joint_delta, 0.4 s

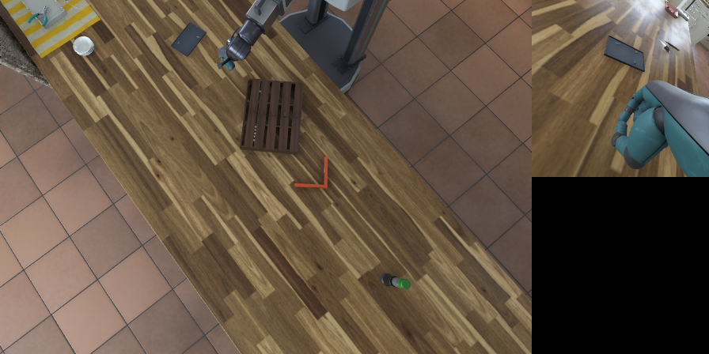R joints -15 77 75 -27 -84 115, 599 60 68, 9 17 -98, -6 -98 -17, 0, tips 17 43 103, 20 54 102, 7 33 77, -8 30 69, -17 31 61. Torso joints 663. Base. Camera 926 781 1434, -11 -17 -98, -79 61 -2

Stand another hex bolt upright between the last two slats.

R442502484494539395500t500501500i500499499m500500500r499500498l501500501
